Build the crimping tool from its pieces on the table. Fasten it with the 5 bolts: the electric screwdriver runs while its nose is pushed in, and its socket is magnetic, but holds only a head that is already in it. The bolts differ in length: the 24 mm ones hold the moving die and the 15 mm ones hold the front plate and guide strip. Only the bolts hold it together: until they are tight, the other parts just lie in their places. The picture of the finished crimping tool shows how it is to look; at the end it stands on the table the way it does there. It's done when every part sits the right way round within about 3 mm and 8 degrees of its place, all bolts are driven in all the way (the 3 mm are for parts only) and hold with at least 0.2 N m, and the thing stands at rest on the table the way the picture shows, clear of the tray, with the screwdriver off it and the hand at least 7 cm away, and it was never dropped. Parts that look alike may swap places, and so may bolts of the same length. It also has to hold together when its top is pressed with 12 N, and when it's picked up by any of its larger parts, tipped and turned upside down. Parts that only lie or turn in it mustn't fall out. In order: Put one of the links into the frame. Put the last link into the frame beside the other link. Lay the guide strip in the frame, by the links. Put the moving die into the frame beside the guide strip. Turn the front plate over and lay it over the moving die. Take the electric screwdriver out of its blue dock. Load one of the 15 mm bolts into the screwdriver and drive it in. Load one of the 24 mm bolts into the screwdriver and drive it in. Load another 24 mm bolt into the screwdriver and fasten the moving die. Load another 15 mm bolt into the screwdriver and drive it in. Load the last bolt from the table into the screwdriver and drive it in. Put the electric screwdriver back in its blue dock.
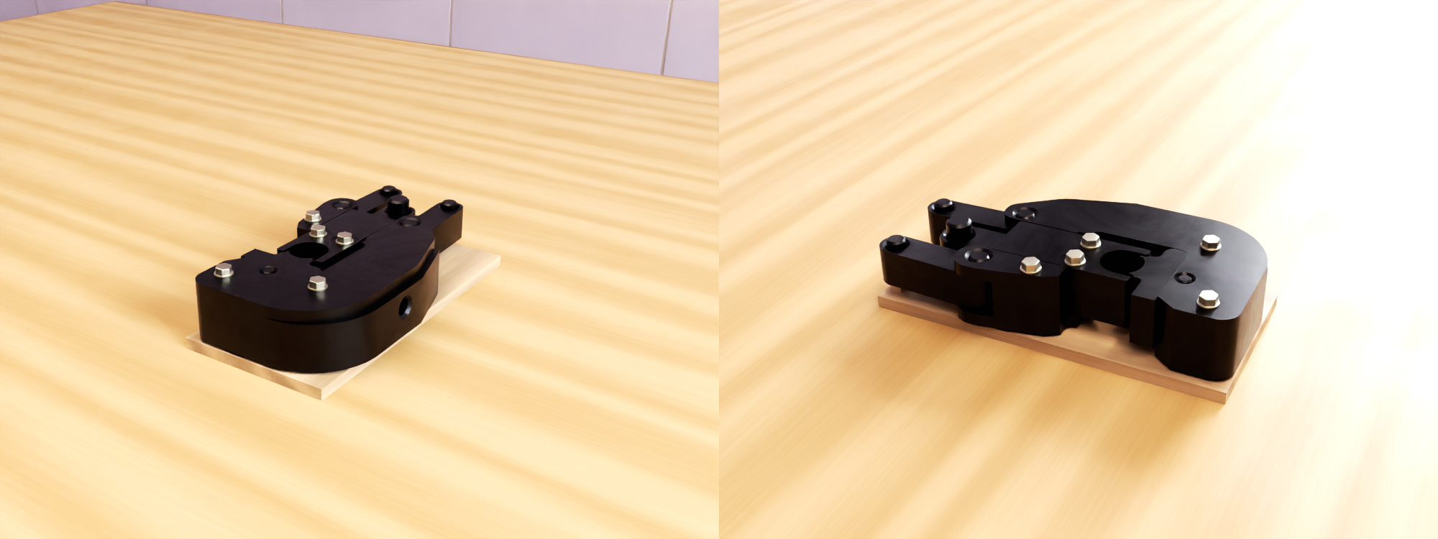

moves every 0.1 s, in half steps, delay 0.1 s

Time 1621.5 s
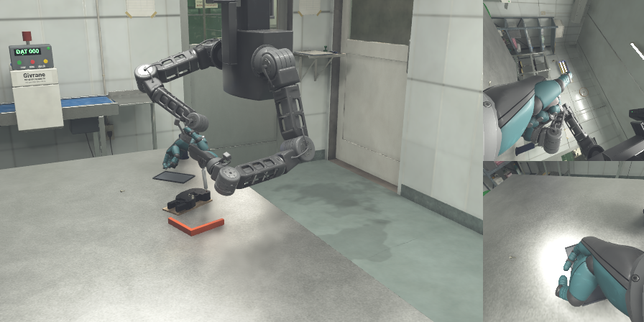C517 R428659734474574438445541572003t518533606i518561608m506543574r490540566e401578803 L469607679509446584600506493000t567406580i521466570m505470560r489471556e553631700

L498500499
L498500499
L500500497
L500500497497498500500
L500500500
L502498507493500502500
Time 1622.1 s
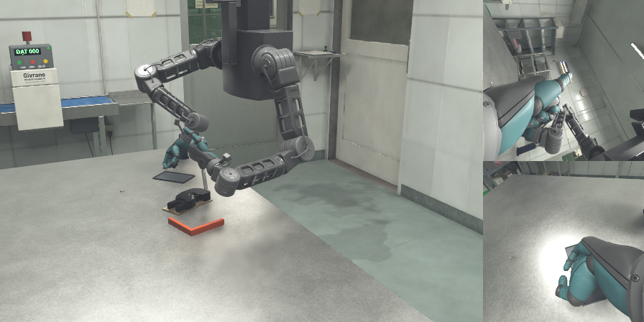C517 R428659734474574438445541572003t518533606i518561608m506543574r490540566e401578803 L468608679509447584600506494000t567406580i521466570m505470560r489471556e553631700

L503496518489500504500
L505496525483500504500
L507496535479500503500
L507496541478500504500
L509500542475500505500
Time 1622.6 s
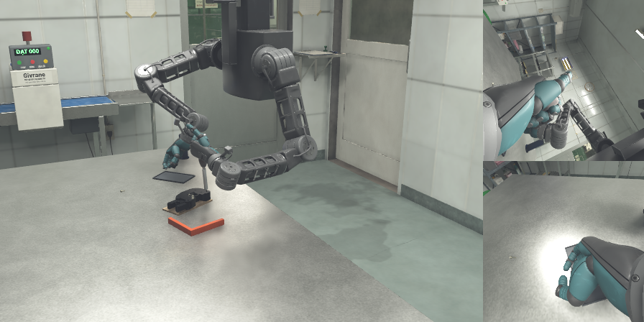C517 R428659734474574438445541572003t518533606i518561608m506543574r490540566e401578803 L470607686510458590599507493000t567406580i521466570m505470560r489471556e556630701

L509502542475500505500
L507504538478500504500
L506504532482500503500
L506502527485500502500
L504502517490500502500
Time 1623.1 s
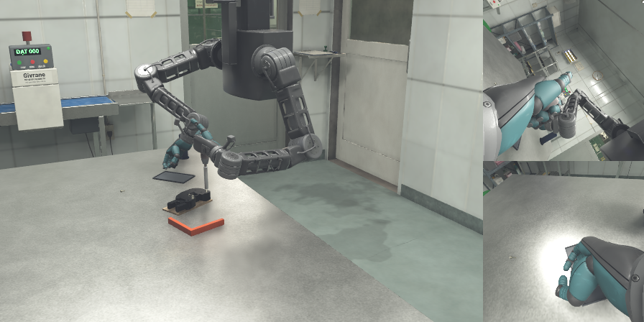C517 R428659734474574438445541572003t518533606i518561608m506543574r490540566e401578803 L472609697511476596599509491000t567406580i521466570m505470560r489471556e560630703

L502500507i500499496
L500500503497500500500
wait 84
L500500500
L502504501
L500508503
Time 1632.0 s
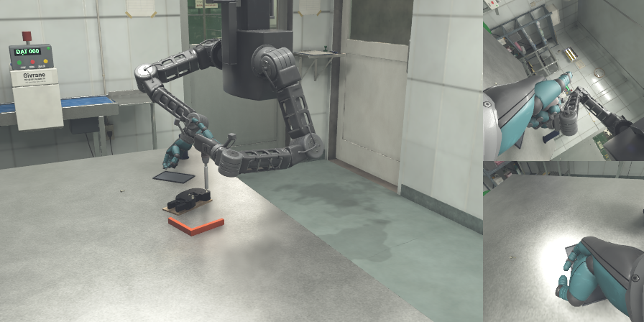C517 R428659734474574438445541572003t518533606i518561608m506543574r490540566e401578803 L472610698511479597599510491000t567406580i521466570m505470560r489471556e562630704

L500510506
L502508504
L500508503
L500510503
hold
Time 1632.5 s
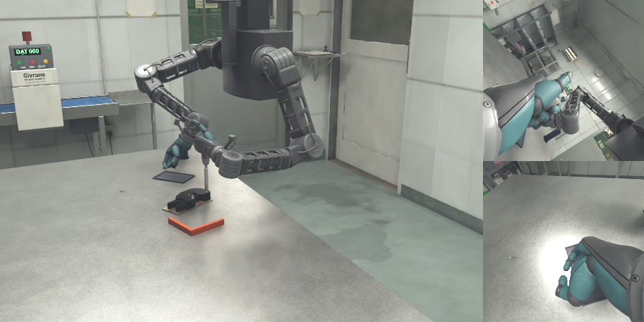C517 R428659733473574438445541572003t518533606i518561608m506543574r490540566e401578803 L472612699511480597599510491000t567406580i521466570m505470560r489471556e562630705

hold
L502504501
L502506501
hold
L500506500
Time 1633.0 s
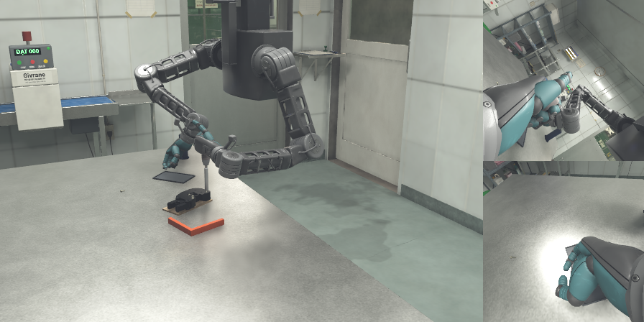C517 R428659733473574438445541572003t518533606i518561608m506543574r490540566e401578803 L473612700511481597599510491000t567406580i521466570m505470560r489471556e562630705

L500506500
hold
L499506502
hold
L502506501
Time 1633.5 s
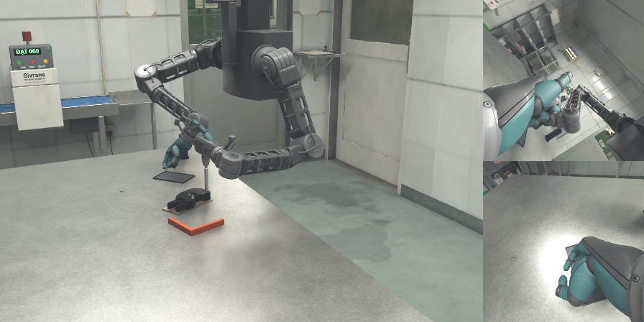C517 R428659733473574438445541572003t518533606i518561608m506543574r490540566e401578803 L472612700511481597599510491000t567406580i521466570m505470560r489471556e562630705

L502506501
hold
L500506500
hold
hold
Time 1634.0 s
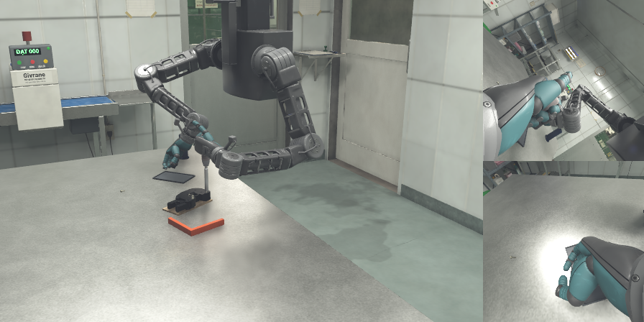C517 R428659733473574438445541572003t518533606i518561608m506543574r490540566e401578803 L473613700511481598599510491000t567406580i521466570m505470560r489471556e562630705

hold
hold
L500506500
hold
hold
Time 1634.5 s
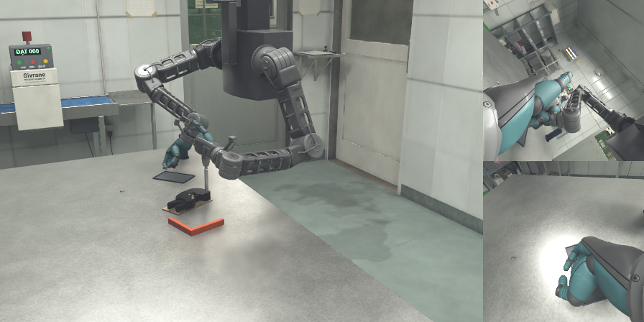C517 R428659733473574438445541572003t518533606i518561608m506543574r490540566e401578803 L473613700511481597599510491000t567406580i521466570m505470560r489471556e562630705

L502506501
hold
hold
L499506502
hold
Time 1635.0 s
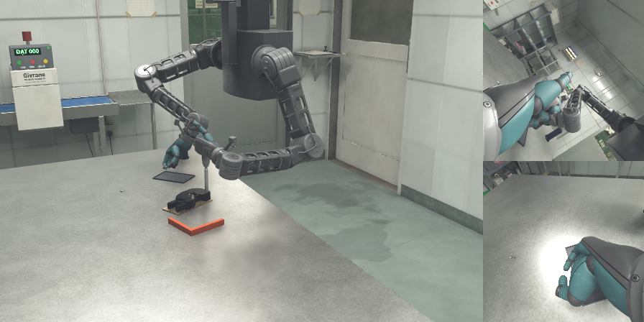C517 R428659733473574438445541572003t518533606i518561608m506543574r490540566e401578803 L473613700511481597599510491000t567406580i521466570m505470560r489471556e562630705

L500506500
hold
hold
L502506501
hold
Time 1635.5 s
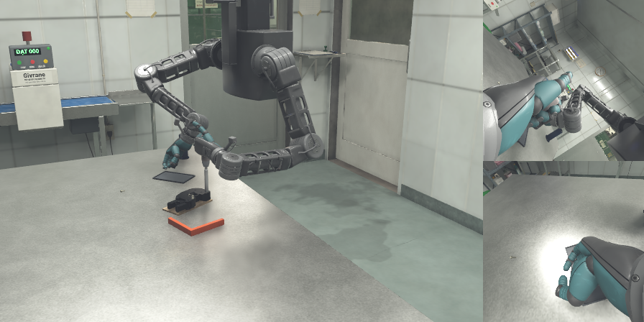C517 R428659733473574438445541572003t518533606i518561608m506543574r490540566e401578803 L473613699511481598599510491000t567406580i521466570m505470560r489471556e562630705

hold
hold
hold
R502500501
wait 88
R500500497497506500500
R498498493492512501500 L500502500
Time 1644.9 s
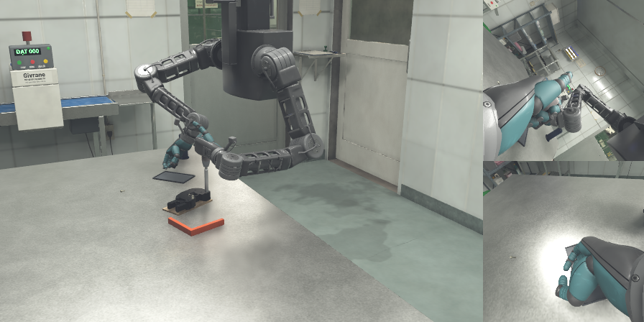C517 R428659733473574438445541572003t518533606i518561608m506543574r490540566e401578803 L473613700511481598599510491000t567406580i521466570m505470560r489471556e562630705

R495494490486518498500 L500500500
R492492491481524497500 L500498500
R489492491477528499500t500501500i500499500 L500496500
R491492489477528499500t500501500 L500494497
R492494488477528499500t500503499i500497499m500500499 L500490497
